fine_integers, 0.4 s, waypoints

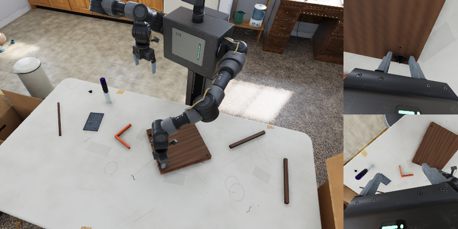R 369 -112 408, -1 1 -100, 0 100 1, 110. L 618 189 49, 0 0 -100, 54 84 0, 46. Base. Camera 1070 586 1166, -52 -38 -76, -60 80 1
36918,-11213,40807,25,-31339,-80,11000,61750,18917,4916,-8815,-30120,-2,4583,0,0,0

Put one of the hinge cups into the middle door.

36915,-11204,40811,24,-31340,-77,11000,61820,18774,5206,-8810,-30103,1,4278,0,0,-1
